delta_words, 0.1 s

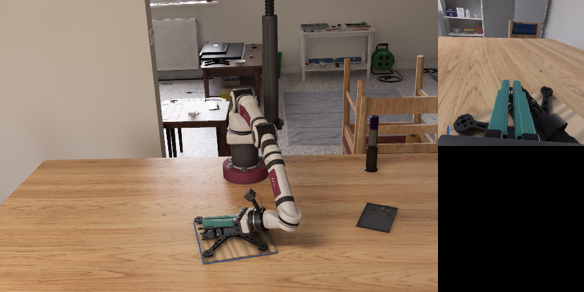R -76 756 1257, -92 19 34, 35 2 94, 6. Camera 830, -2 38 92, 100 6 0

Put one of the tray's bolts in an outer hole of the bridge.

R right 1 down 2 away 1 tipaway 0 close 6
